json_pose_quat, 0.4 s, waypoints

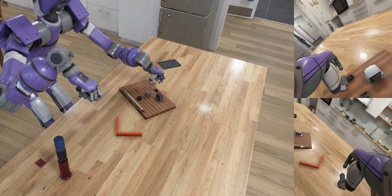R 514 -285 1037, 0 0 -100, 98 18 0, 10, tips 17 29 107, 18 65 108, 7 43 75, -10 40 66. L 615 256 825, 1 1 -100, -54 -84 -2, 10, tips 17 -29 106, 18 -65 108, 6 -43 74, -10 -40 66. Base. Camera 1028 -965 1717, -28 74 -62, 91 41 8
{"right": {"position": [0.514, -0.285, 1.037], "rotation": [0.000, 0.639, 0.769, 0.001], "gripper": 0.010, "thumb": [0.017, 0.029, 0.107], "index": [0.018, 0.065, 0.108], "middle": [0.007, 0.043, 0.075], "ring": [-0.010, 0.040, 0.066]}, "left": {"position": [0.615, 0.256, 0.825], "rotation": [0.008, -0.959, 0.284, -0.004], "gripper": 0.010, "thumb": [0.017, -0.029, 0.106], "index": [0.018, -0.065, 0.108], "middle": [0.006, -0.043, 0.074], "ring": [-0.010, -0.040, 0.066]}, "base": [0.000, 0.000, 0.000]}

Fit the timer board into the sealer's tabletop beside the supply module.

{"right": {"gripper": 0.009, "thumb": [0.017, 0.028, 0.107], "index": [0.018, 0.064, 0.108]}, "left": {"position": [0.613, 0.256, 0.848], "rotation": [0.008, -0.955, 0.297, -0.005], "index": [0.018, -0.064, 0.108], "ring": [-0.010, -0.040, 0.065]}}
